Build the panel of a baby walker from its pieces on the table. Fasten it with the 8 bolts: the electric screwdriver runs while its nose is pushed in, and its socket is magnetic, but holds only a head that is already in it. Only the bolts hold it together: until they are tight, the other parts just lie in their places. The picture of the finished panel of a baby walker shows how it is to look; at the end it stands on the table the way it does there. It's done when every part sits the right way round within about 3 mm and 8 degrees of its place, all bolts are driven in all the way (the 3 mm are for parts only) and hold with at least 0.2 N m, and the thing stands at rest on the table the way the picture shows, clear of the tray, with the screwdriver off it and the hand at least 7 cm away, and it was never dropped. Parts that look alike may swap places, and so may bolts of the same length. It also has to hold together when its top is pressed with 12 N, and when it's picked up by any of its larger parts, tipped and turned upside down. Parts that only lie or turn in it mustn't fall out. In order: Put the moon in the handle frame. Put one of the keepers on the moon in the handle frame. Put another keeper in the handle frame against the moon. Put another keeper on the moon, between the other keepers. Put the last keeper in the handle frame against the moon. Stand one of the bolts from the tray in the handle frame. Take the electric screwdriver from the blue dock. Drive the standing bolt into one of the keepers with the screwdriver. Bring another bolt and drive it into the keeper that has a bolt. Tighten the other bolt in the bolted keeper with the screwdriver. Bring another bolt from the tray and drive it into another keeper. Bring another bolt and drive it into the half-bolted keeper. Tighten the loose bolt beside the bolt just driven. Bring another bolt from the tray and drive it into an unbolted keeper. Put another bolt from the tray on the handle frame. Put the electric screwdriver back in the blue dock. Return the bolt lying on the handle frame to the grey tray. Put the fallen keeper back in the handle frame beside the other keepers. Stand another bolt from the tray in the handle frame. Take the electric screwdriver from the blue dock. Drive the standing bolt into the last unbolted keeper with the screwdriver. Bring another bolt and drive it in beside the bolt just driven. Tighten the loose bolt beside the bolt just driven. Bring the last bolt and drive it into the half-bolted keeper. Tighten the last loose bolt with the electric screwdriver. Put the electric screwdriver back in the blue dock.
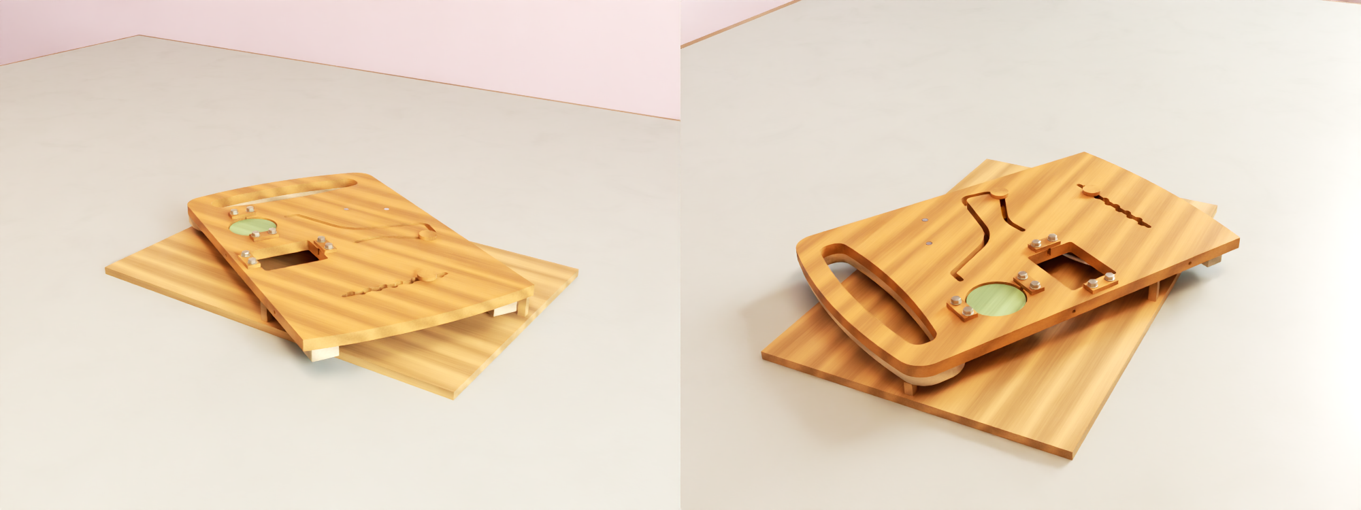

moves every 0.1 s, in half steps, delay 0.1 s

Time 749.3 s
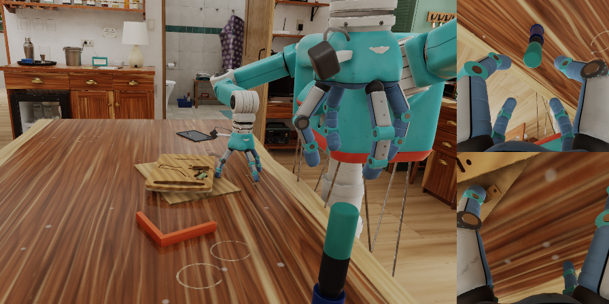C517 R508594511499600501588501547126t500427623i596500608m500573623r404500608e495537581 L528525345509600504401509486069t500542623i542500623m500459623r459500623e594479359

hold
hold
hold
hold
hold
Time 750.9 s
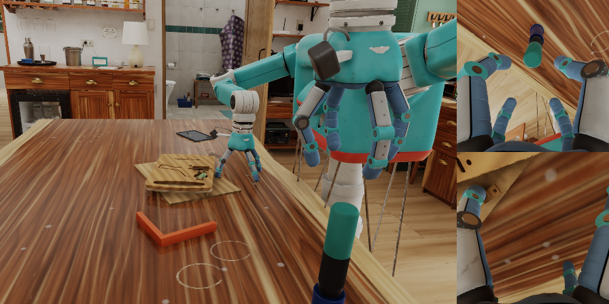C517 R508594511499600501588501547126t500427623i596500608m500573623r404500608e495537581 L529525345509600504401509486069t500542623i542500623m500459623r459500623e594479359

hold
hold
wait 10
R500496500
R497496499
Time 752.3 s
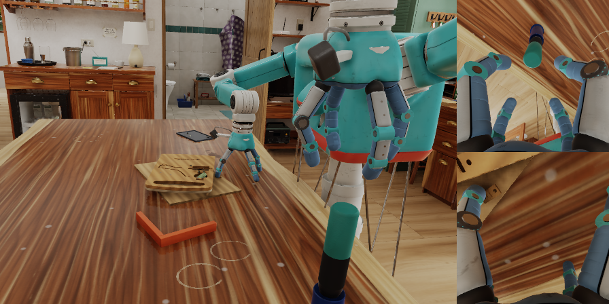C517 R508594511499600501588501547126t500427623i596500608m500573623r404500608e495537581 L529525345509600504401509486069t500542623i542500623m500459623r459500623e594479359

R495496497
R495496497
R495496497
hold
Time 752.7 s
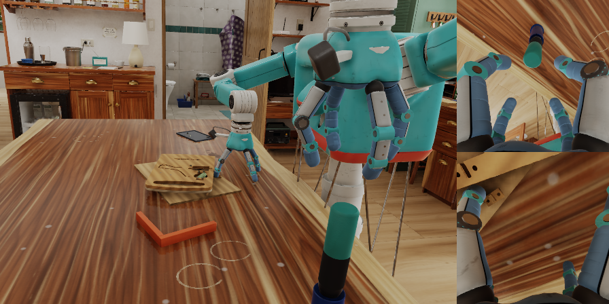C517 R507594510499600501588501547126t500427623i596500608m500573623r404500608e495537581 L528525345509600504401509486069t500542623i542500623m500459623r459500623e594479359

hold
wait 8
R501500502
hold
hold
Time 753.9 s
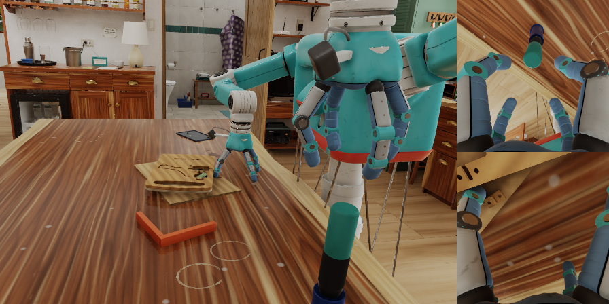C517 R506594510499600501588501547126t500427623i596500608m500573623r404500608e495537581 L529525345509600504401509486069t500542623i542500623m500459623r459500623e594479359

R502498499
R500500500
R500500500
hold
Rt500500501
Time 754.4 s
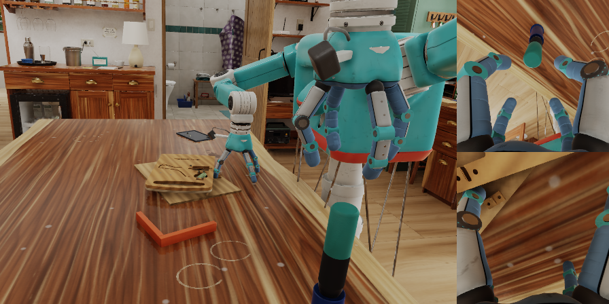C517 R506595510498600501588501547126t500427623i596500608m500573623r404500608e495537581 L529525345509600504401509486069t500542623i542500623m500459623r459500623e594479359

hold
Rt500501501
hold
Rt500501500
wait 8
Rt500501500
hold
hold
hold
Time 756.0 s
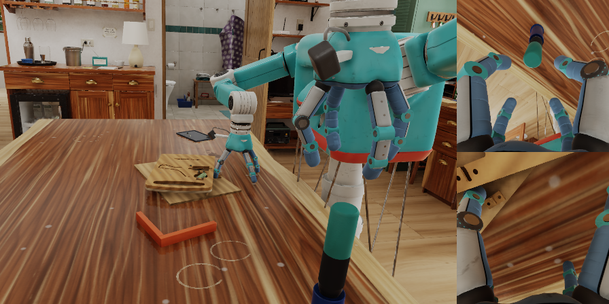C517 R506594510498600501588501547126t500427623i596500608m500573623r404500608e495537581 L529525345509600504401509486069t500542623i542500623m500459623r459500623e594479359

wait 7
Rt500501501
hold
hold
hold
hold
hold
hold
Rt500500499
hold
hold
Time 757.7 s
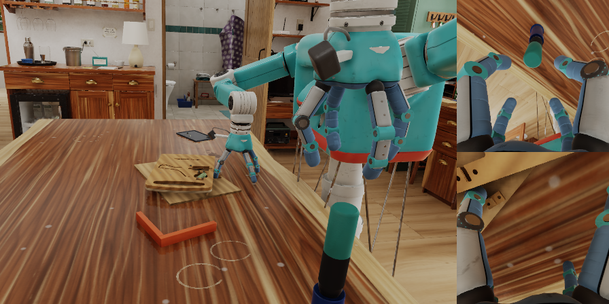C517 R506595510498600501588501547126t500428623i596500608m500573623r404500608e495537581 L529525345509600504401509486069t500542623i542500623m500459623r459500623e594479359

hold
Rt500500501
hold
hold
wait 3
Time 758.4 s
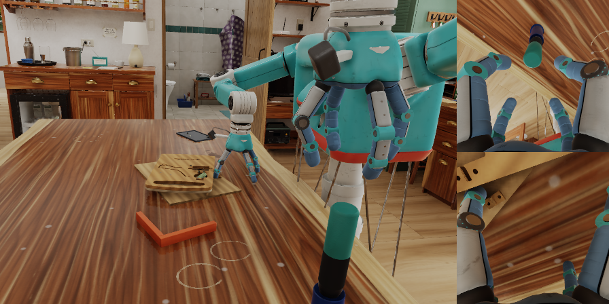C517 R506594510498600501588501547126t500427623i596500608m500573623r404500608e495537581 L529525345509600504401509486069t500542623i542500623m500459623r459500623e594479359

hold
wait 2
R501498502
R503496503
R504496505
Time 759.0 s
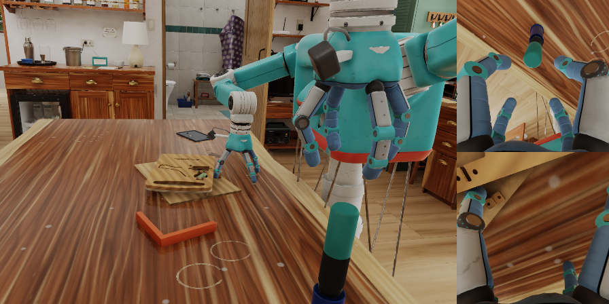C517 R506594511498600501588501547126t500427623i596500608m500573623r404500608e495537581 L529525345509600504401509486069t500542623i542500623m500459623r459500623e594479359

R503496503
R504496501
R504498499
R504498501
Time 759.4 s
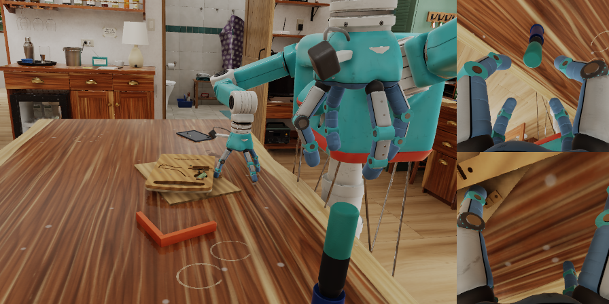C517 R507594511498600501588501547126t500427624i596500608m500573623r404500608e495537582 L529525345509600504401509486069t500542623i542500623m500459623r459500623e594479359

R504496501
R506498500
R504498501
hold
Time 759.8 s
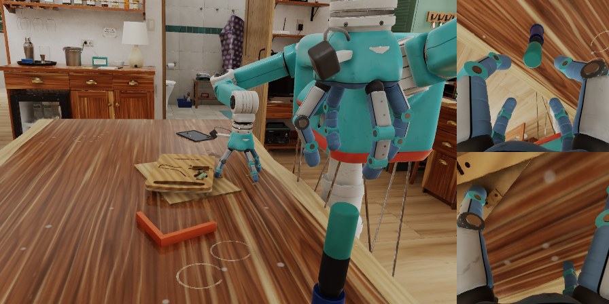C517 R508594511498600501588501547126t500427623i596500608m500573623r404500608e495537582 L529525345509600504401509486069t500542623i542500623m500459623r459500623e594479359

hold
hold
hold
hold
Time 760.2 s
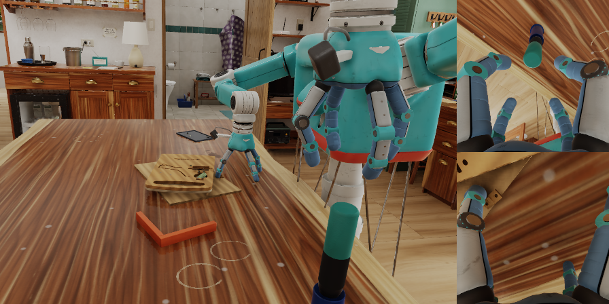C517 R508594511498600501588501547126t500427624i596500608m500573623r404500608e495537582 L529525345509600504401509486069t500542623i542500623m500459623r459500623e594479359

hold
hold
hold
Rt500500499
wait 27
R501496497
R501496496
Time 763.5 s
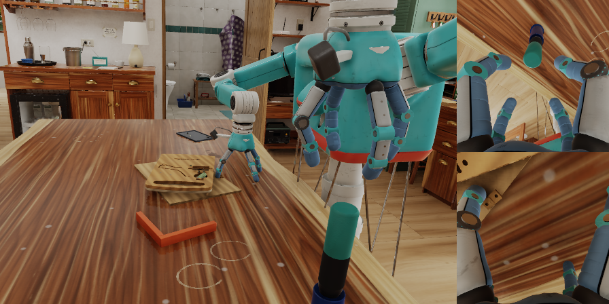C517 R508594511499600501588501547126t500427623i596500608m500573623r404500608e495537582 L529525345509600504401509486069t500542623i542500623m500459623r459500623e594479359

R503496495
R503498497
R504498499t500500501
R504498499
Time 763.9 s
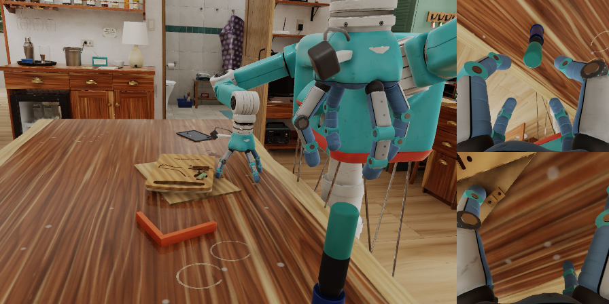C517 R508594510499600501588501547126t500427623i596500608m500573623r404500608e495538581 L529525345509600504401509486069t500542623i542500623m500459623r459500623e594479359

R506496500
hold
R503498503
hold
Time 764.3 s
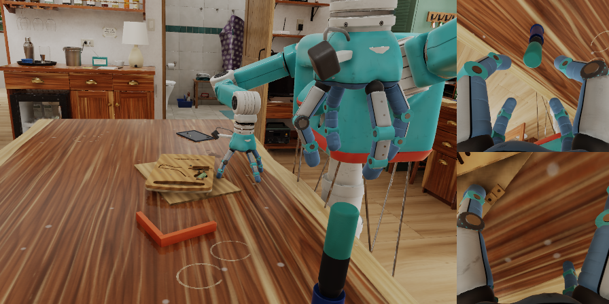C517 R509594510498600501588501547126t500427623i596500608m500573623r404500608e495538581 L529525345509600504401509486069t500542623i542500623m500459623r459500623e594479359

R501496502
R499496503
R497496505
R497498505
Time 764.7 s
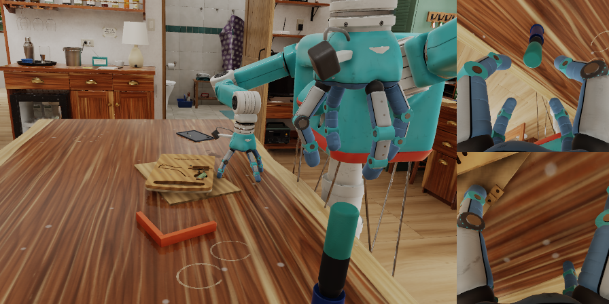C517 R509594511498600501588501547126t500427623i596500608m500573623r404500608e495538581 L529525345509600504401509486069t500542623i542500623m500459623r459500623e594479359

R499498504
R499496503
hold
hold
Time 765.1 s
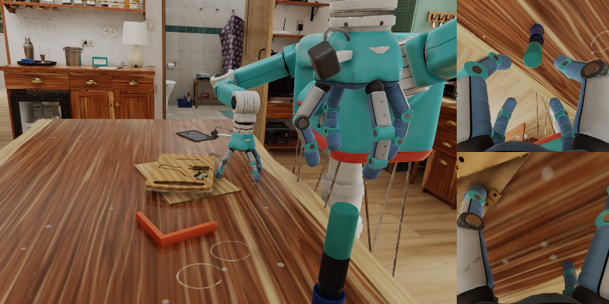C517 R508594512499600501588501547126t500427623i596500608m500573623r404500608e495537582 L529525345509600504401509486069t500542623i542500623m500459623r459500623e594479359

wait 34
R501498502
R501498504
R503496503
R505496503
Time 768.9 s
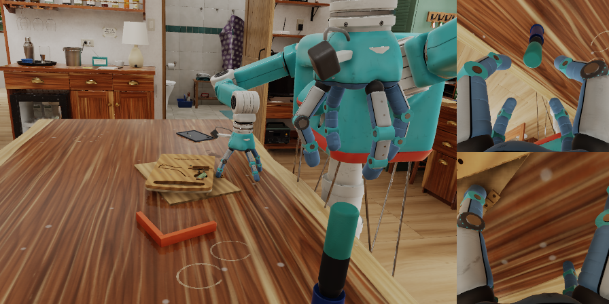C517 R509594512498600501588501547126t500427623i596500608m500573623r404500608e495537583 L529525345509600504401509486069t500542623i542500623m500459623r459500623e594479359

hold
R503498503
R503498503
R505498503
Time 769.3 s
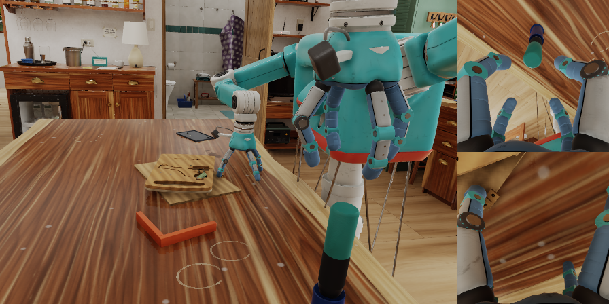C517 R509594513499600501588501547126t500427623i596500608m500573623r404500608e495537583 L529525345509600504401509486069t500542623i542500623m500459623r459500623e594479359

hold
hold
R503496501
R504496501
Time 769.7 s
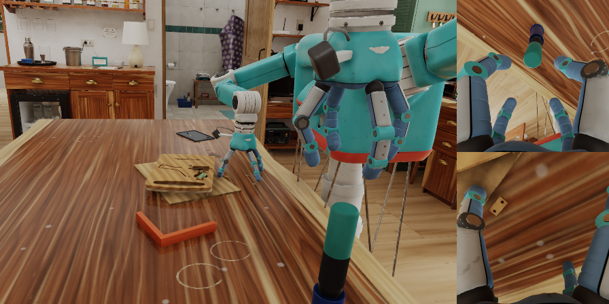C517 R510594513499600501588501547126t500427623i596500608m500573623r404500608e496538583 L528525345509600504401509486069t500542623i542500623m500459623r459500623e594479359

hold
hold
hold
hold
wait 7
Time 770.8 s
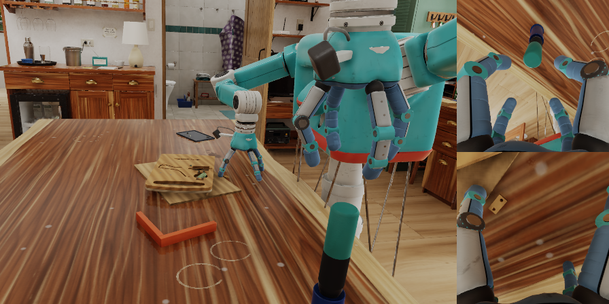C517 R510594513499600501588501547126t500427623i596500608m500573623r404500608e496538583 L529525345509600504401509486069t500542623i542500623m500459623r459500623e594479359

hold
hold
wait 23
R501496502502500499500
R503494503503500497500
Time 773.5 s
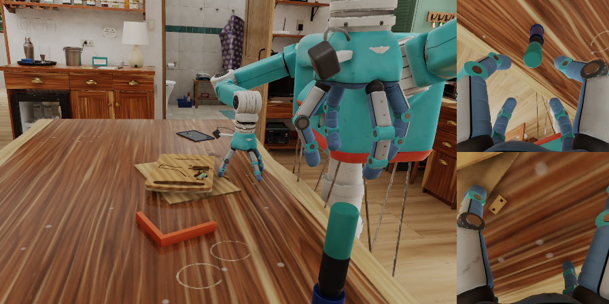C517 R510594513498600501588501547126t500427623i596500608m500573623r404500608e496538583 L529525345509600504401509486069t500542623i542500623m500459623r459500623e594479359

R503494503503500495500
R503492501503500495500
R504492501
R504494501503500495500
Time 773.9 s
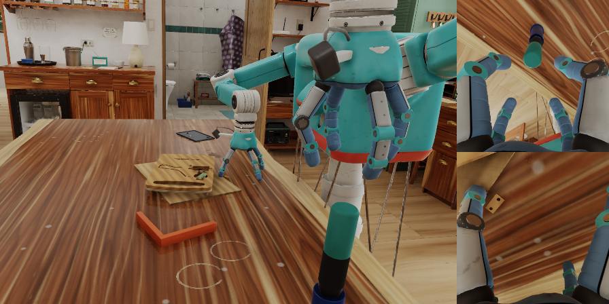C517 R510594513501600503588497547126t500427623i596500608m500573623r404500608e495537583 L529525345509600504401509486069t500542623i542500623m500459623r459500623e594479359

R505494503
R505494503501500497500
R505496503501500497500
R505498503
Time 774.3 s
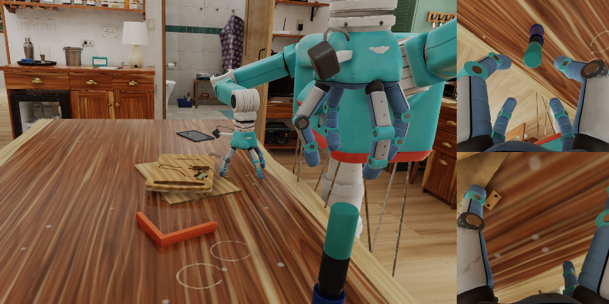C517 R511593514504600504588494547126t500427623i596500608m500573623r404500608e495537583 L528525345509600504401509486069t500542623i542500623m500459623r459500623e594479359

R505498503
R505500503
R505500503
R507500502
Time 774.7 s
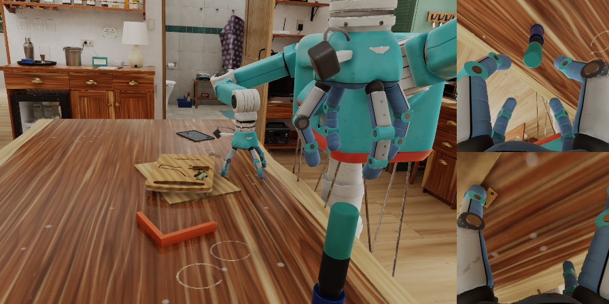C517 R512593514505600505588494547126t500427623i596500608m500573623r404500608e495537583 L529525345509600504401509486069t500542623i542500623m500459623r459500623e594479359

R505502503
R505500503t500501500
R506498504
R506498504
